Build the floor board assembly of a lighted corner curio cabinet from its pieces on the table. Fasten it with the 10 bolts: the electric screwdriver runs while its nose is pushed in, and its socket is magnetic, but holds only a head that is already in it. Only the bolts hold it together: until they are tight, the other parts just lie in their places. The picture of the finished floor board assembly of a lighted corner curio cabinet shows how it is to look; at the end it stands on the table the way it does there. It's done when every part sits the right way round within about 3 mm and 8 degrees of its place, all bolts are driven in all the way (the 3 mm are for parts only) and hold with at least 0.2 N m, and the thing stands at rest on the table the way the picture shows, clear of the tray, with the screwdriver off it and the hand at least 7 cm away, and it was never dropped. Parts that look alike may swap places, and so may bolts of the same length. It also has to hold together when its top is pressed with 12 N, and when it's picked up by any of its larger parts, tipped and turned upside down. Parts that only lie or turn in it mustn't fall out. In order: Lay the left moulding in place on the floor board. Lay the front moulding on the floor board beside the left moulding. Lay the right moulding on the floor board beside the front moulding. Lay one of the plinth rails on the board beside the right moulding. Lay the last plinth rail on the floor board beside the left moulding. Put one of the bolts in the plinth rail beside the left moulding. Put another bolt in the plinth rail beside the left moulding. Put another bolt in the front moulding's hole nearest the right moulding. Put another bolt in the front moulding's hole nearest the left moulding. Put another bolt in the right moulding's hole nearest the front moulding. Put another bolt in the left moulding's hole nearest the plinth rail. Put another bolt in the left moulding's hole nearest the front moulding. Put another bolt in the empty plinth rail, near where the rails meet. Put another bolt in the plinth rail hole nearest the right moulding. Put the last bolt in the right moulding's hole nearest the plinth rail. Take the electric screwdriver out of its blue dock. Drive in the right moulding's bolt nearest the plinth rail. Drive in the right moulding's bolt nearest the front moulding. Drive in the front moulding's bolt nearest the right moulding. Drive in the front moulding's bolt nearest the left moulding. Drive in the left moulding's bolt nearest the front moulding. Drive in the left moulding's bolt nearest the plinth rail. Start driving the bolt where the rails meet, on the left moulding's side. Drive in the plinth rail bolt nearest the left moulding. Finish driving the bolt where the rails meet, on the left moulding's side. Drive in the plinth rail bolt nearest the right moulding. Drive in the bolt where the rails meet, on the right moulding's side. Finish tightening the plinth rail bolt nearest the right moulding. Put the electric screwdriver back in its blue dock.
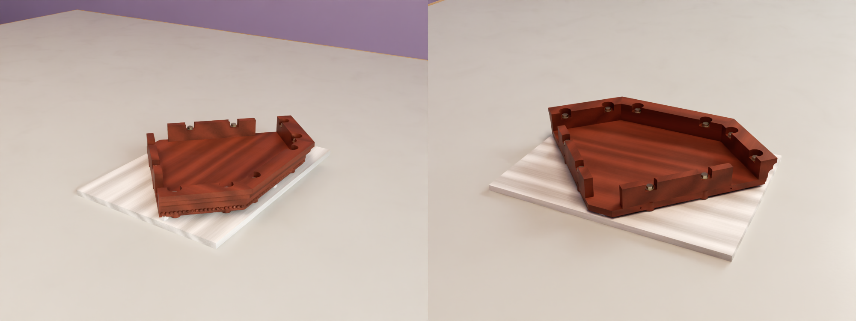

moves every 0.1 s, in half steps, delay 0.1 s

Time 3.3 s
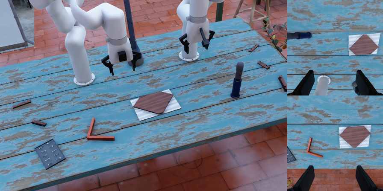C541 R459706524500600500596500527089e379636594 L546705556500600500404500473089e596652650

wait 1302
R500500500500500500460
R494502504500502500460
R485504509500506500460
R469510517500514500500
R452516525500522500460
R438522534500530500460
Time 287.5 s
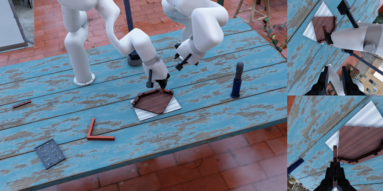C541 R505742539529596503412525540006e412639594 L526700535463575555430438536031e527660596

R512554492495504533500 L518472514493538497500
R508552492497504527500 L520470515493538497500
R508552497498504519500 L519468517493536497500
R504548500498502510500 L518472514493536497500
R501542498 L518472514492538494500
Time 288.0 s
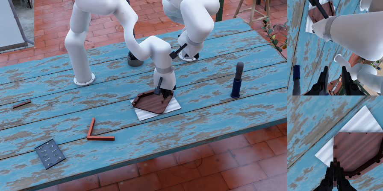C541 R508757537501600500410501543006e430648594 L531692538484580558445444562031e527659597

R501532498500500500500 L518472514492538494500e481490520
R500522500 L519474512493538497500
R501514503 L519480512492538499500
L518482514493536501500
L520488515493536501500
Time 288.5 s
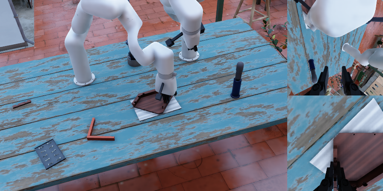C541 R508765537499600499410500543006e435651593 L536685542506584554469450581031e523655604

L520492513492538503500
L517492512493538506500
L519494512493536506500
L516494513493538506500
L519492512493538506500
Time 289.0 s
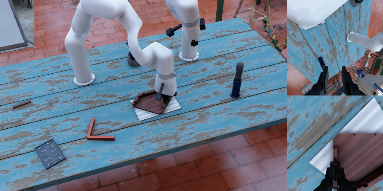C541 R508765537500600499410500543006e435651593 L541683545518588544501455589031e523646617

L519492512493536506500
L518492514491536505500e555468560
L518494514493536506500
L519494512493538506500
L521494511493538506500
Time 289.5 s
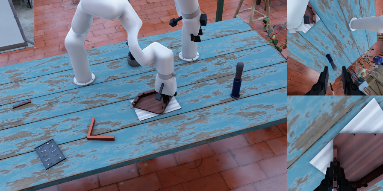C541 R508765537500600499410500543006e435651593 L546681549526591531533461586031e536638632

L519496510493536506500
L512492512493538506500
L517490512493538506500
L517494512493536506500
L519496512495536507500
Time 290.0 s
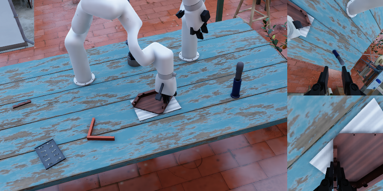C541 R508765537500600499410500543006e435651593 L551679552529594516563469571031e570639637

L519498512497536507500
L516502513499536506500e558526516
L518510514501536507500
L516516513503536508500
L519518512503536508500
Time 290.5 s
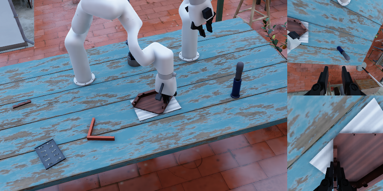C541 R508765537500600499410500543006e435651593 L556680555526597504585475547031e586646642

L518516514503538508500e551536509
L518516514505536509500
L515516515505536509500
L517518516505538509500
L518518514502536510500e543542507
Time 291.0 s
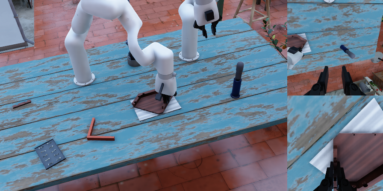C541 R508765537500600499410500543006e435651593 L560684558520598500596481518031e598654645

L518518514502536510500
L515516515505536509500
L517518516505536509500e532540503
L517520516503536508500
L518518514503536508500
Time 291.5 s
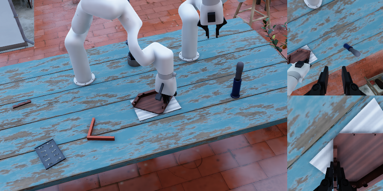C541 R508765537500600499410500543006e435651593 L565689563510599498598490481031e608665647

L517516516503536508500e525542502
L520518515505536509500
L517516512504532506500
L511512509504526506500
L508508506502516505500
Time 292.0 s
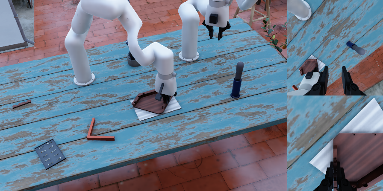C541 R508765537500600499410500543006e435651593 L569694567503600499587497450031e615676648

L505504504501508503500
hold
hold
hold
hold
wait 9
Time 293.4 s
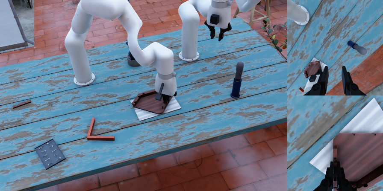C541 R508765537500600499410500543006e435651593 L571695568500600500583500444031e616678648

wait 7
R501502498
R501504498
R500506500
R500508500
R500510500
R500510500
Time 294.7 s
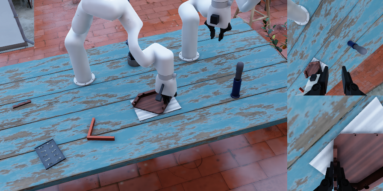C541 R508767537500600499410500543006e435652593 L571695568500600500583500444031e616678648

R500506500
R500504500
R500504500
R500504500
R500504500
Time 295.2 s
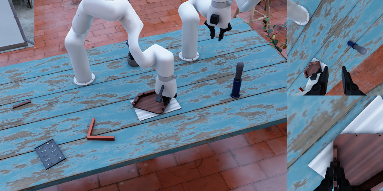C541 R508768537500600499410500543006e436653593 L571695568500600500583500444031e616678648

R502504501
R500500500
hold
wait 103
R502500501500500500514
R502500501500500500511
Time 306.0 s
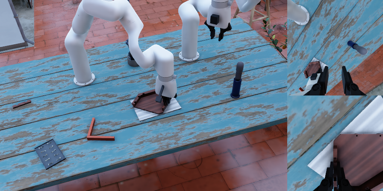C541 R508768537500600499410500543006e436653592 L571695568500600500583500444031e616678648

hold
hold
hold
hold
R498496499
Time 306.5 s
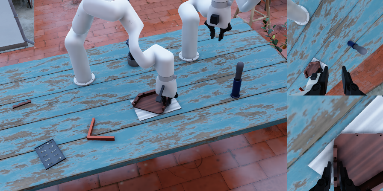C541 R508768537500600499410500543017e436653592 L571695568500600500583500444031e616678648

R498492499
R500478500
R500460500
R496444498
R486438498
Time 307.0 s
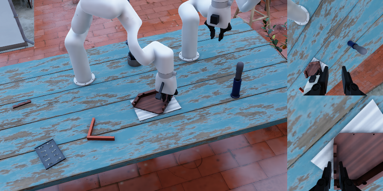C541 R508762537500600499410500543017e434651593 L571695568500600500583500444031e616678648

R467446506500502500515
R447460508500506500500
R423478506502508501500
R407488510502510501500
R400496514500510500500
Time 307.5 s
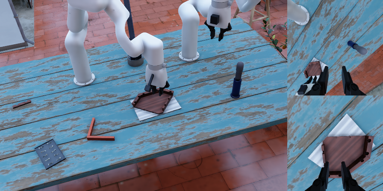C541 R495751538500600500412501547032e421642595 L571695568500600500583500444031e616678648

R396500514499510502500
R395502512501510503500
R393504511502512501500
R392504508500512500500
R395504512500510500500
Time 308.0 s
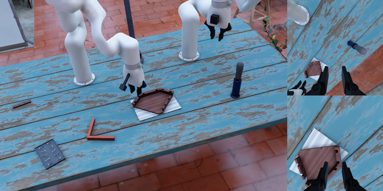C541 R470751541500600500416500555032e396636595 L571695568500600500583500444031e616678648

R395502512501510503500e393506511
R397502512501510503500
R398500511500510500500
R392502513500512500500
R395500512501510503500
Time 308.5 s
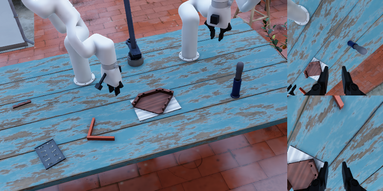C541 R442752545501600500422501562032e368638600 L571695568500600500583500444031e616678648

R392502515501510503500
R392502513501510503500e426554586
R392504513501512503500
R394500509501510503500
R389500509501510503500e481568611
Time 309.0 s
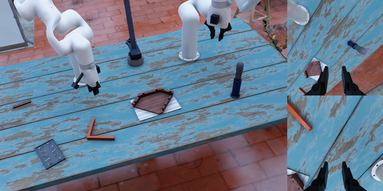C541 R411753549501600500429501570032e348651622 L571695568500600500583500444031e616678648

R392498508499512502500
R389500509501512503500
R390502512501510503500e535548585
R390504512501510503500
R390504512501512503500
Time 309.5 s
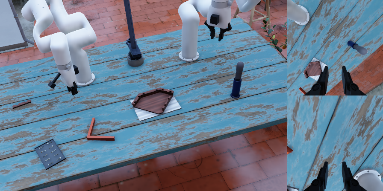C541 R383753552501600500436501577032e349668649 L571695568500600500583500444031e616678648

R393502511501512503500e544512539
R391500510499512502500
R392500508499510502500e527496514
R389498509501510503500
R392498513502512501500e510488498
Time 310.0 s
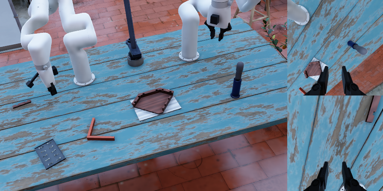C541 R356754554500600499443501582032e360671660 L571695568500600500583500444031e616678648

R390498514502512501500
R392500515502510501500e496488489
R397502512499510502500
R407508510499510502500
R424516509499508502500e481494483
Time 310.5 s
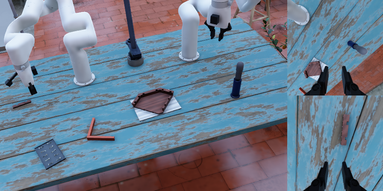C541 R331754558500600500451500587032e361668658 L571695568500600500583500444031e616678648

R449522507501504503500
R470524504
R489522500499502502500
R498516499
hold
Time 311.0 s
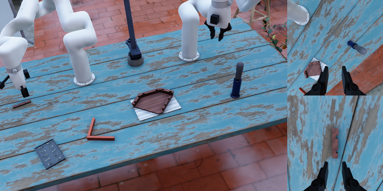C541 R318760560500600500455500589032e356667654 L571695568500600500583500444031e616678648

hold
hold
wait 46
R500502500
R500508500
R498514499
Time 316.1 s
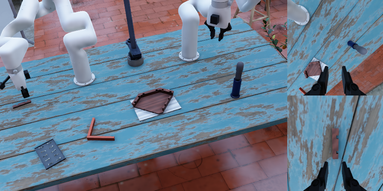C541 R318761559499600500455500589032e356667654 L571695568500600500583500444031e616678648

R498522499
R497526497e483506493
R498530499
R498526499
R498520499
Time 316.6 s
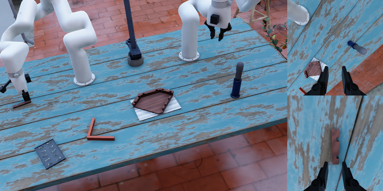C541 R317767559500600500455500590032e353668652 L571695568500600500583500444031e616678648

R498514499
R499514502500500500500
R500514500
R500512500
R498510499
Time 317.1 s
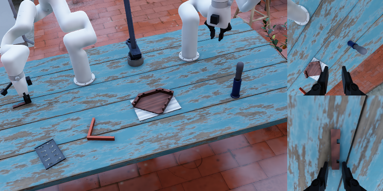C541 R317771559500600500455500589032e351668651 L571695568500600500583500444031e616678648

R500510500
R499508502
R499506502
hold
R500502500
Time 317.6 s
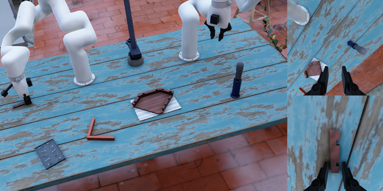C541 R317773559500600500455500589032e350668651 L571695568500600500583500444031e616678648

R500500500500500500468
hold
hold
hold
hold
hold
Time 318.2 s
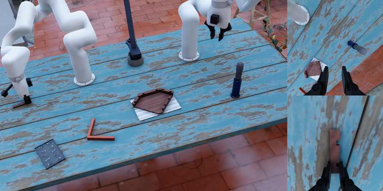C541 R317773559500600500455500589019e350668651 L571695568500600500583500444031e616678648

hold
hold
hold
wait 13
R500498500 L498500499500500500490
R501492498 L494500499499498502500
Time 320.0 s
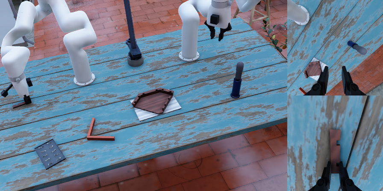C541 R317773559500600500455500589018e350668651 L571695568500600500583500444031e616678648

R501480498 L487502499497496503500
R503466499e514498508 L477506499493492506500
R509456499501502498500 L466506498492490509500
R526452496504504495500 L458508497489488511500
R544454493508508492500 L454508496489486511500e508518508
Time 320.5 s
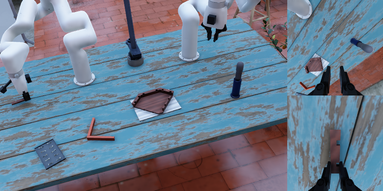C541 R318767559500600500456500590018e353668652 L566696567496600496585501448021e617679649

R570460489509512489500 L452510495488484512500
R587468489510514487500e502492494 L455508494488486512500
R600472486511514485500 L455506494488486512500
R600472484512516483500 L453508493488486512500
R603472483513516484500e487490479 L453508493487486514500e508520508
